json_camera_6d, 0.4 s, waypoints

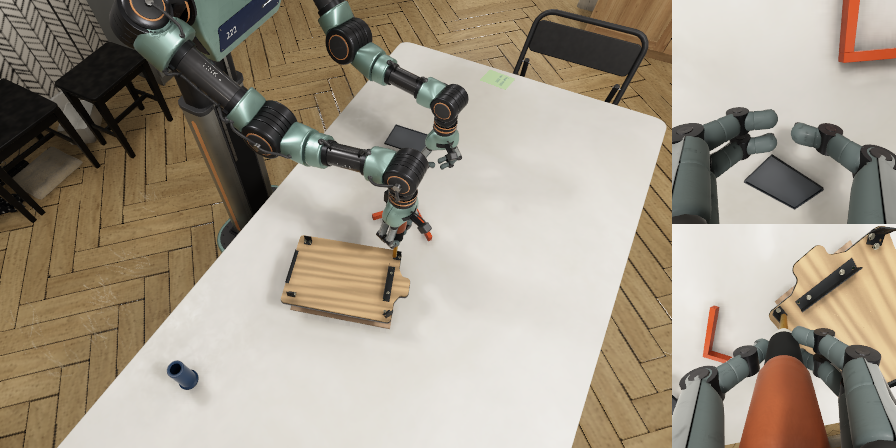R 146 26 1051, 5 54 84, -74 58 -33, 18, tips 0 -20 145, 12 15 146, -12 16 146. L 291 -167 1281, 5 55 83, -98 18 -5, 11, tips 0 15 130, 12 -13 131, -12 -13 131. Base. Camera 1088, -5 -56 -83
{"right": {"position": [0.146, 0.026, 1.051], "rotation": [0.669, 0.607, -0.428, -0.742, 0.583, -0.333], "gripper": 0.018, "thumb": [0.000, -0.020, 0.145], "index": [0.012, 0.015, 0.146], "middle": [-0.012, 0.016, 0.146]}, "left": {"position": [0.291, -0.167, 1.281], "rotation": [0.176, 0.814, -0.554, -0.983, 0.176, -0.054], "gripper": 0.011, "thumb": [0.000, 0.015, 0.130], "index": [0.012, -0.013, 0.131], "middle": [-0.012, -0.013, 0.131]}, "base": [0.000, 0.000, 0.000]}

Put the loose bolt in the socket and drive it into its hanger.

{"right": {"position": [0.145, 0.024, 1.048], "rotation": [0.669, 0.607, -0.428, -0.742, 0.583, -0.332], "gripper": 0.004, "thumb": [0.000, 0.011, 0.129], "index": [0.012, -0.011, 0.132], "middle": [-0.012, -0.010, 0.132]}, "left": {"position": [0.291, -0.166, 1.281], "rotation": [0.176, 0.814, -0.553, -0.983, 0.175, -0.055], "gripper": 0.010, "thumb": [0.000, 0.014, 0.130], "index": [0.012, -0.013, 0.131], "middle": [-0.012, -0.012, 0.131]}, "base": [0.000, 0.000, 0.000]}
